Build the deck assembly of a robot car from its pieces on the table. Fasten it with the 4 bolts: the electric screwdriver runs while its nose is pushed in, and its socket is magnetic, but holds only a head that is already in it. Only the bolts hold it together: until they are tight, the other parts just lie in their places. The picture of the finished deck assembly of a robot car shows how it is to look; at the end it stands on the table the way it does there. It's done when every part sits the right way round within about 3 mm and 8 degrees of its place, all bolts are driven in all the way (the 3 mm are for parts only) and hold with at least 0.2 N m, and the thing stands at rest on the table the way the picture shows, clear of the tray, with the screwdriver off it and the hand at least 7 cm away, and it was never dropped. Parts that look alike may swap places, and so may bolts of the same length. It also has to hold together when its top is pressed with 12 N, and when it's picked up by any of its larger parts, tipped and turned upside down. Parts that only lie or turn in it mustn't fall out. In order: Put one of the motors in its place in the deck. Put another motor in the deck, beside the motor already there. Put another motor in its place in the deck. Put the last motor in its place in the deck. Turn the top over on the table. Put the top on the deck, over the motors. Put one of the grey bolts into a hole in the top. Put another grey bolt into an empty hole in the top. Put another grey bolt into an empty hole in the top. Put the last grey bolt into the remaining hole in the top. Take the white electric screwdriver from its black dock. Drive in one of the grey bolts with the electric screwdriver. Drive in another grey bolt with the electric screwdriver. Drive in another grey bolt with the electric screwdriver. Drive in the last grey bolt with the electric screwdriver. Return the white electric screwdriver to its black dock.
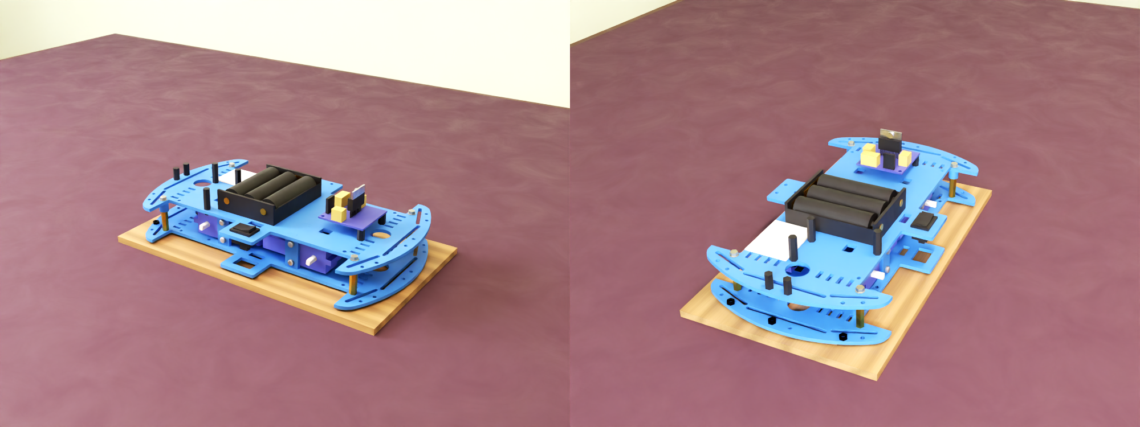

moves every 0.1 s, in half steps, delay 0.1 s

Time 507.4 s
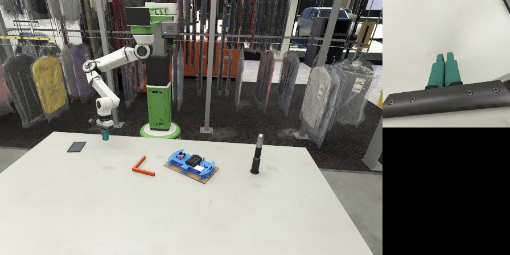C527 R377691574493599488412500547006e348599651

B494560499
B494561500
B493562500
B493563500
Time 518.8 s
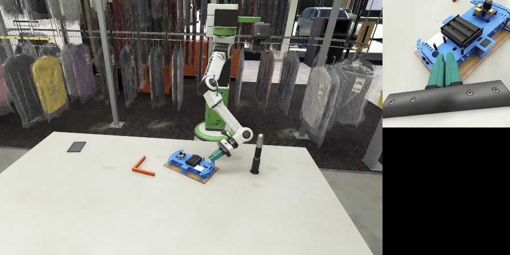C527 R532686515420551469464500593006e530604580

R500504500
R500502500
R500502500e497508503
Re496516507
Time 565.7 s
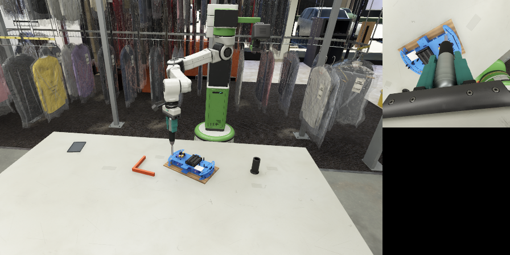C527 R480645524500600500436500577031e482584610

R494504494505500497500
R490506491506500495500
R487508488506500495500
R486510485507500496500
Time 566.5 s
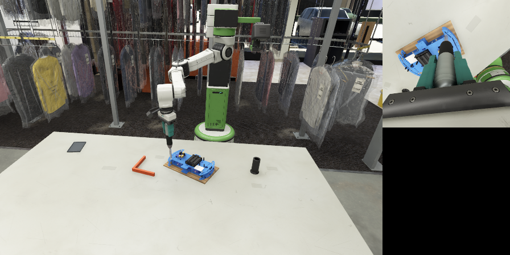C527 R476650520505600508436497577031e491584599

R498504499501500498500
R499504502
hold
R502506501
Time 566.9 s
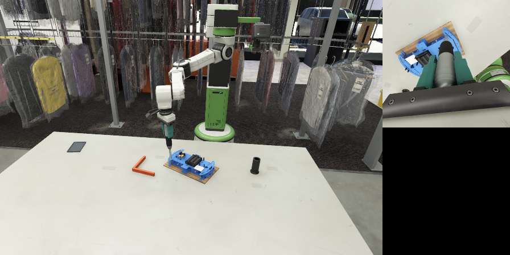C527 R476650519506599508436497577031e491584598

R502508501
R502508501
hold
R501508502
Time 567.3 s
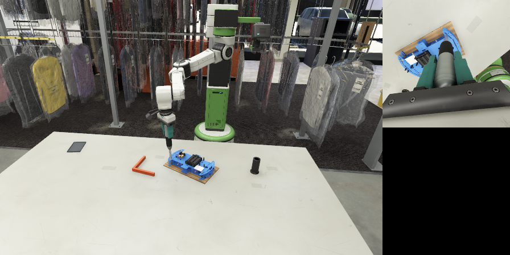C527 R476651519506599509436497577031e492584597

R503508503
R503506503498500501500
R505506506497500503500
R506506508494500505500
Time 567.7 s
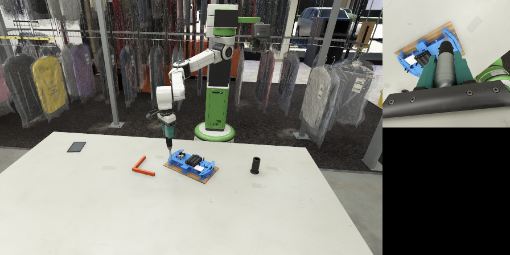C527 R476651520505600508436497577031e490585599

R507506512493500504500e472504536
R507506512490500505500
R507506512492500506500
R505508510494500505500
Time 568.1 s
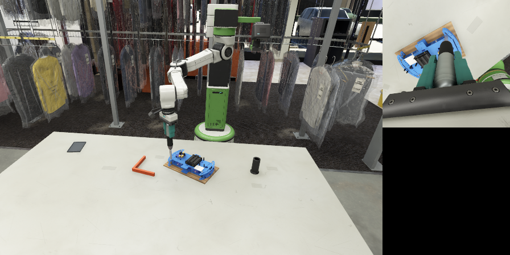C527 R477652522502600502436499577031e485586607

R504506507495500503500
hold
hold
R500508500
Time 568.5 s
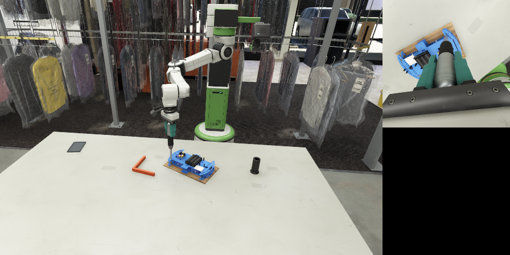C527 R478652523500600500436500577031e483586609

hold
hold
hold
R502508501
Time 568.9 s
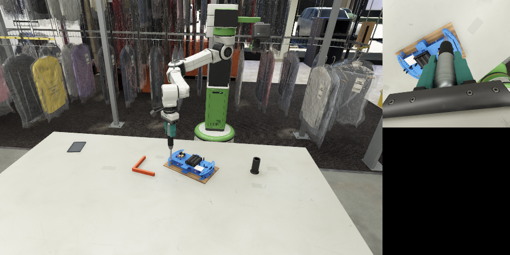C527 R478652523501600500436500577031e483586609

hold
R500508500
hold
hold
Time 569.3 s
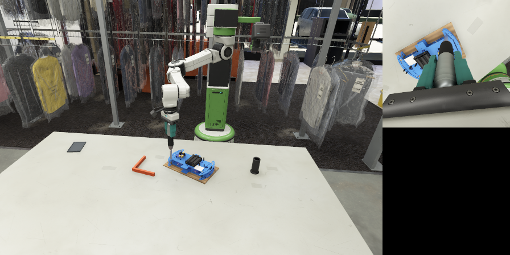C527 R478652523501600500436500577031e483586608

hold
R500508500
hold
R499508502
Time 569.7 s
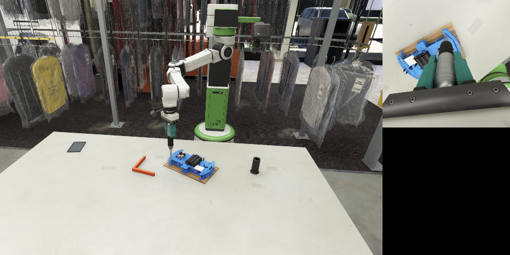C527 R478652523501600500436500577031e483586608

R499508502
hold
R500508500
hold
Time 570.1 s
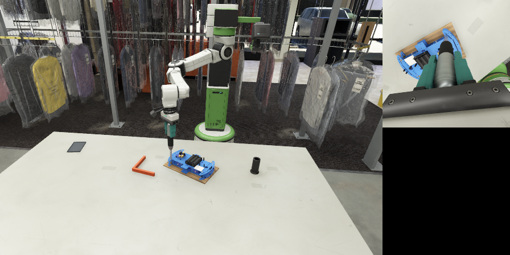C527 R478652523501600500436500577031e483587609

R500508500
hold
hold
R500508500
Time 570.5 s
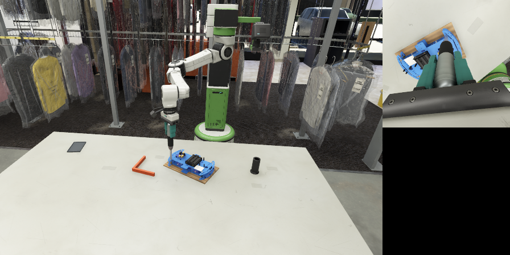C527 R478652523501600500436500577031e483587608

hold
hold
hold
hold
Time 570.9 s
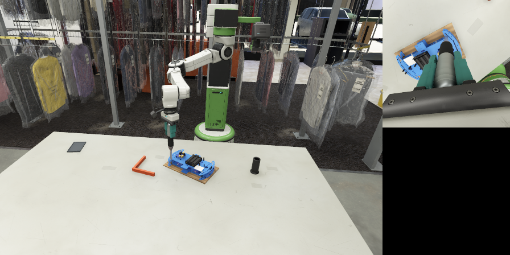C527 R478653523500600500436500577031e483587608

hold
hold
hold
hold
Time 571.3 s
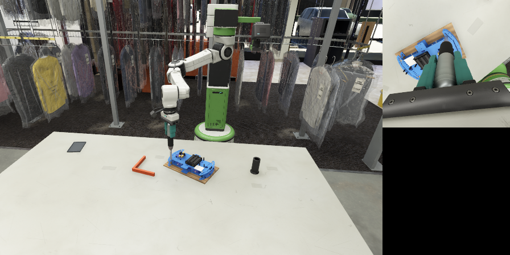C527 R478653523500600500436500577031e483587608

hold
hold
R500502500500496500500
R500498500500492500500
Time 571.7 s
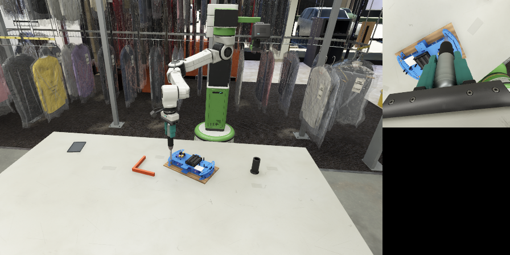C527 R478652523500600500436500577031e484587608

R502498501500492500500
R501498502500494500500
R501496502
R499494502
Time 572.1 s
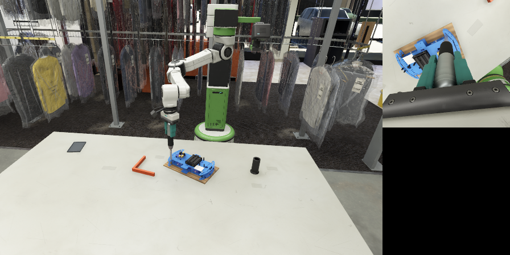C527 R478652523500600500432500573031e483586609

R502490501500500500500
hold
R500490500
hold
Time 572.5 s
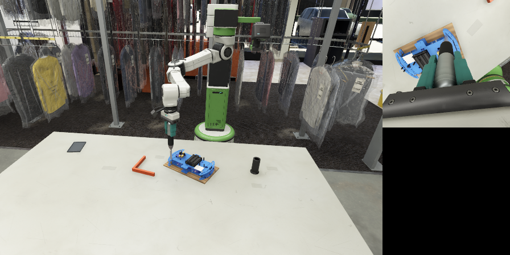C527 R478651523500600500432500573031e483586609

hold
hold
hold
hold
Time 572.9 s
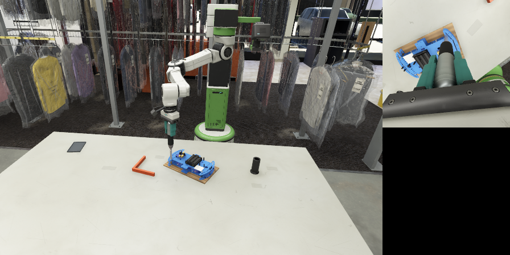C527 R478651523500600500432500573031e483586609

hold
hold
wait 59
R500492500
R501486502
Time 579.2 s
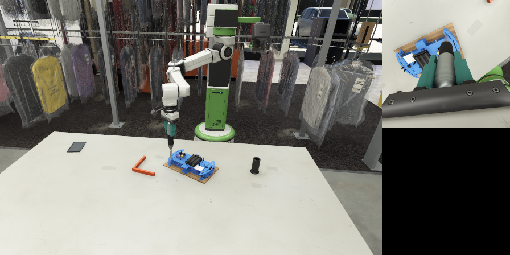C527 R478651523500600500432500573031e483586609

R504478507500496500500
R510472516500490500500
R517470528498482499500
R523470542498474499500e470486545
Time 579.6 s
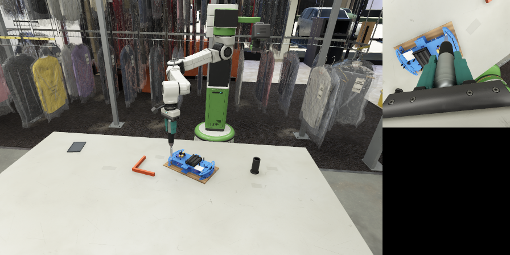C527 R479646525500600500428500570031e480584613

R532474554500466500500
R542482561500460500500
R542494561502460501500
R537504557502462501500
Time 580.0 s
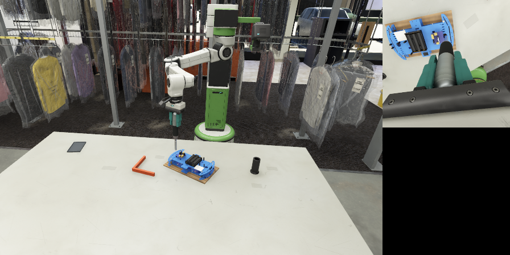C527 R486642537499600498413500549031e474583624

R530508545502470499500e488502532
R524508532502478499500
R513508519502488499500
R505510510501494498500
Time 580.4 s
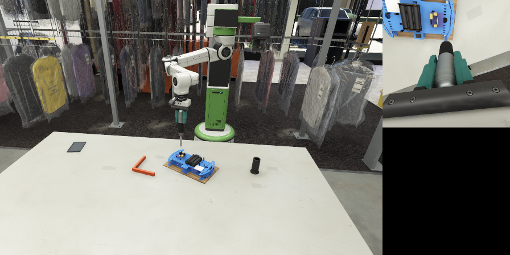C527 R492644545500600500405500531031e472584629

hold
R502500501
hold
hold
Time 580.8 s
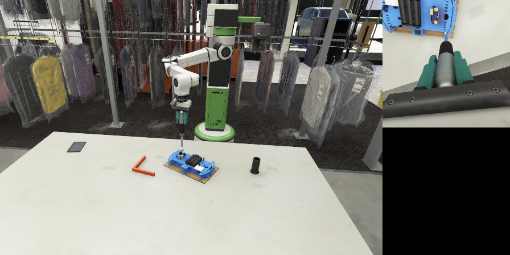C527 R492645546500600500404500529031e472585630

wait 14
R500498500
R499500498
R497502495502500499500
R494504492504500495500
R491506489504500493500
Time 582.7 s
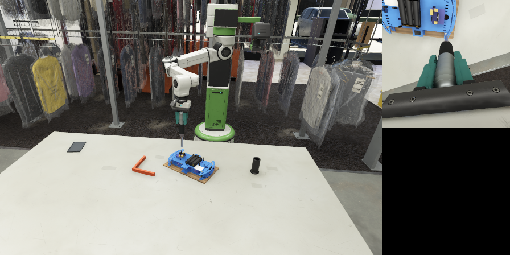C527 R492646545502600502404501529031e473585628

R490510486504500493500
R490510486506500495500
R493510489505500497500
R494508494503500497500
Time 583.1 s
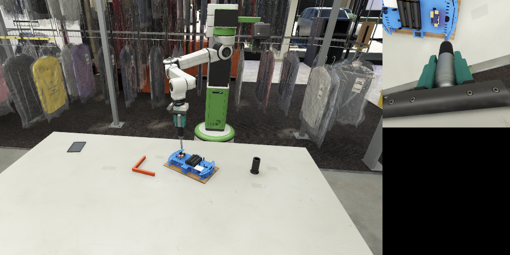C527 R490649542506600506405504529031e474586624

R497508497
R499506498
R502504501
R502504501
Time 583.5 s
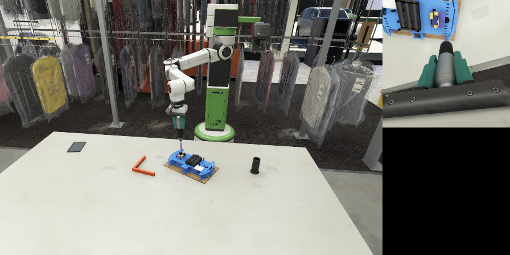C527 R489650541507600506405505529031e475587623

R501506502
R499508502
R499508502
R500508500
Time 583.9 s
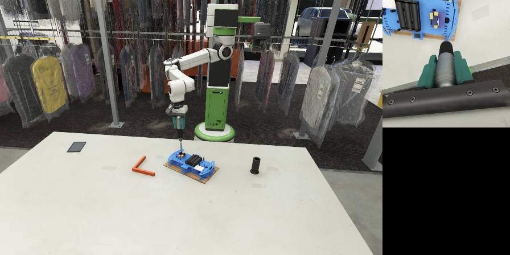C527 R489651542507600506405505529031e475587623

R502508501
hold
hold
R503506503498502501500
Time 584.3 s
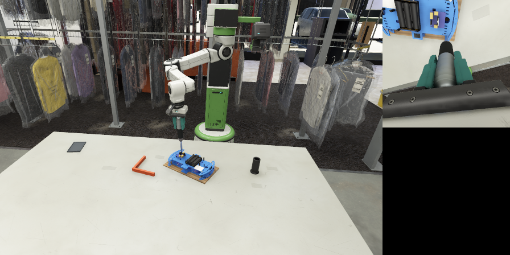C527 R490651542507600506405505529031e475587623

R505506506494502505500
R508506507494500506500
R508506509493500508500
R508506509493500508500e493500515
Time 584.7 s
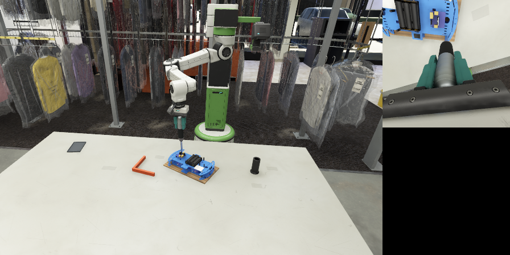C527 R491652543503600503404502530031e474588626

R506504506494500506500
R505504504
R503506503
R501506502498500501500
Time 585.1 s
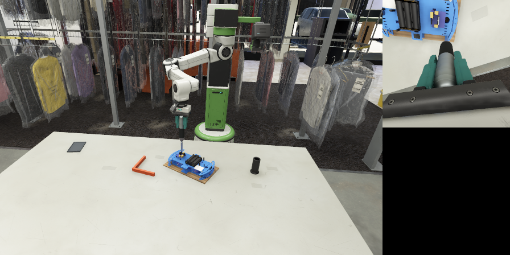C527 R492652544501600501404500530031e473588627

hold
R502506501
hold
R500508500
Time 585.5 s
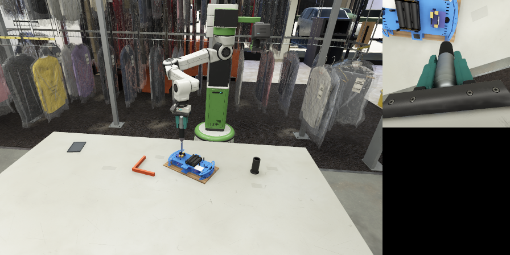C527 R492652544500600500404500529031e473588628

hold
hold
hold
hold
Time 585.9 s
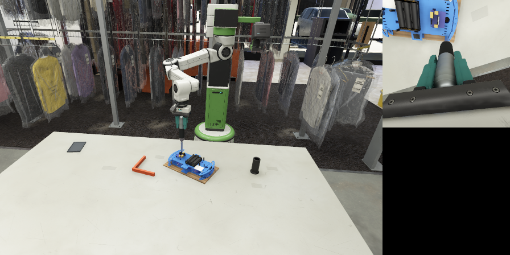C527 R492652544500600500404500529031e473588627

hold
R501508502
hold
hold
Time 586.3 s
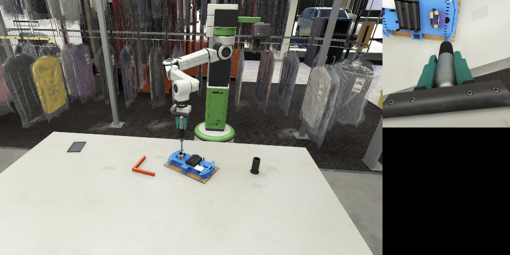C527 R492652544500600500404500529031e473588628

hold
hold
hold
hold
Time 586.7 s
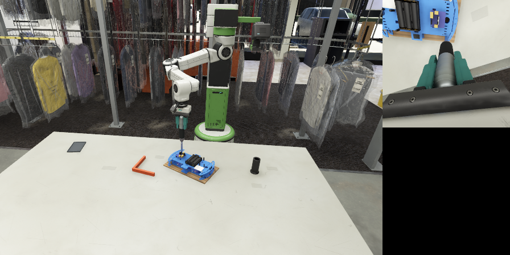C527 R492652544500600500404500529031e473588628

R499508502
hold
hold
hold
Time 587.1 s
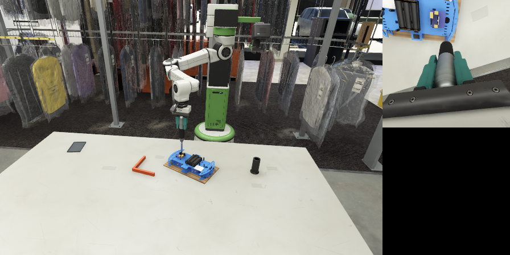C527 R492652544500600500404500529031e473588628

hold
R500508500
hold
hold
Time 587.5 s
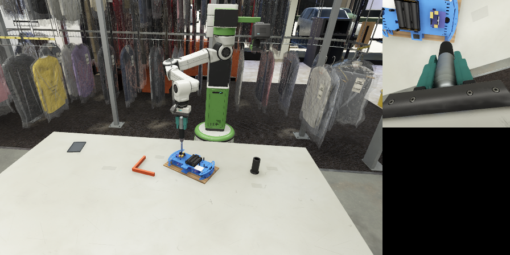C527 R492653544500600500404500529031e473588628

hold
hold
hold
hold
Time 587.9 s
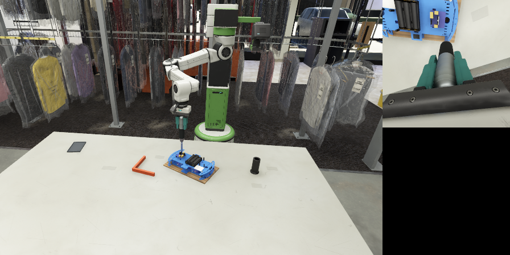C527 R492653544500600500404500529031e473588628

hold
hold
hold
R501502502499498502500
R499498502499494502500
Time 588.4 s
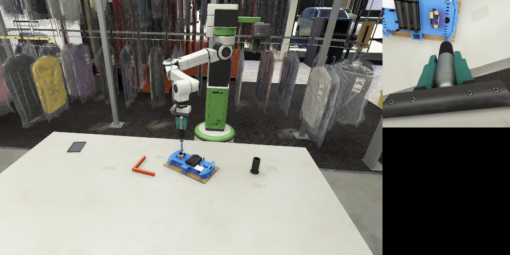C527 R492652544500600500404500529031e473588628

R499498502500492500500
R499498502500492500500
R499496502
R499494502
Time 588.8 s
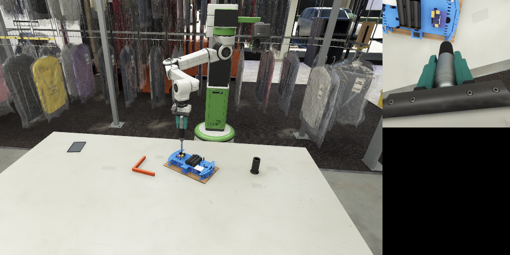C527 R492652544500600500403500524031e473588628

R500492500
R500488500
hold
hold
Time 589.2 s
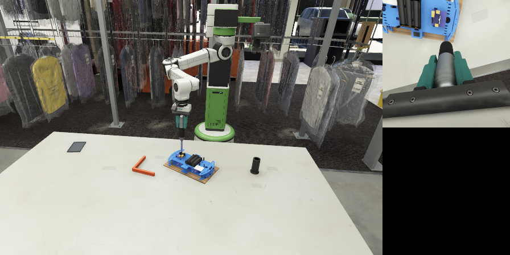C527 R492651544500600500403500524031e473587628

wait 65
R499496502
R500490500
R501482498500502500500
R504476493
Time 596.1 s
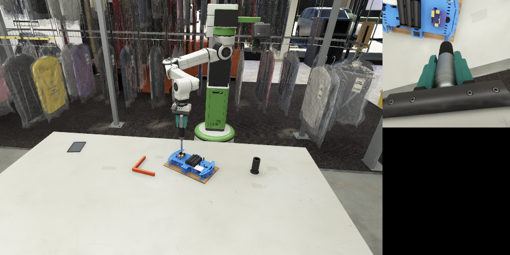C527 R492650544500600500403500524031e473586628

R507474483502504499500
R515474471504508499500
R523474459504512499500
R531476445502518501500e527482437
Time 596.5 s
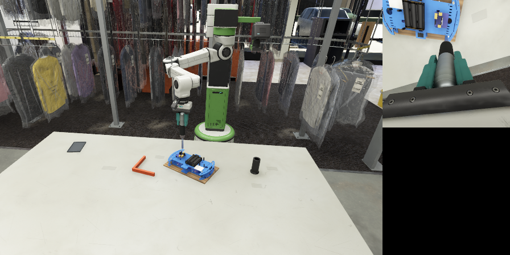C527 R495645540501600502404500529031e475583621

R537478432502522501500
R543484421504524501500
R547490416502526501500
R549494415499526502500
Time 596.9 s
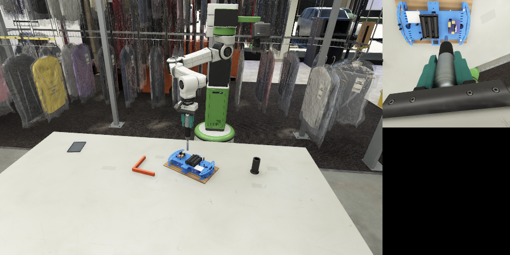C527 R503641524501600505410499544031e486581604

R550496417497528503500e566490422
R550500419497526503500
R546502426495522503500
R540504439496520501500
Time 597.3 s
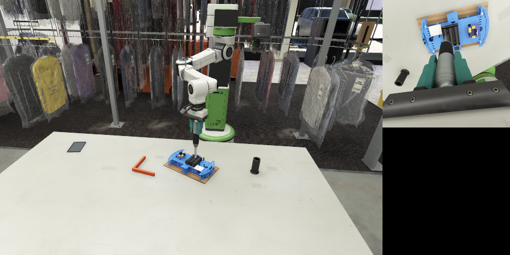C527 R514641507500600504420498560031e501580588

R532506451496516501500
R524508463496512501500
R517510478496508501500
R510510488
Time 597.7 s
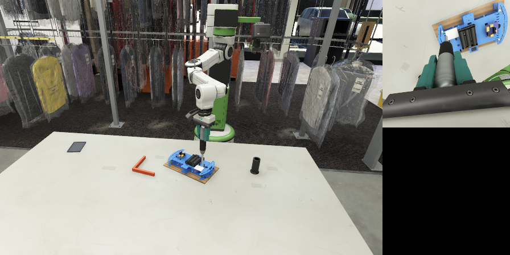C527 R520644497500600501428500569031e510581582

R504506495
hold
hold
hold
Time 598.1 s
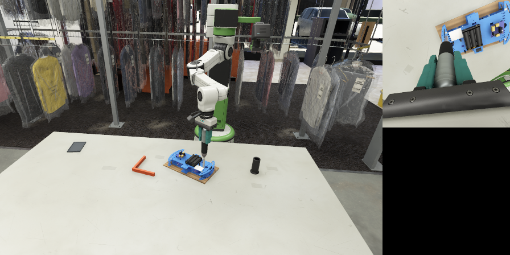C527 R521645496500600500428500569031e511581582

hold
hold
hold
R500498500
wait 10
R500498500
R498502499
R496508499
R495512496
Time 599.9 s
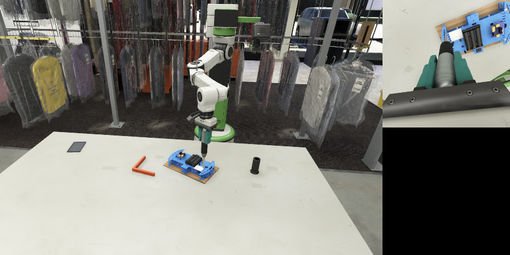C527 R521646496500600500428500570031e512582581

R495512496
R493512496
R495512496
R497510497
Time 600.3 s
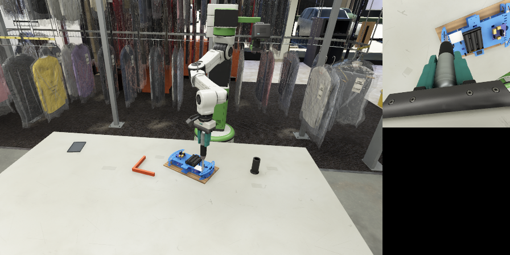C527 R520649495500600500428500570031e514584581

R500506500
R500504500
R500504500
hold
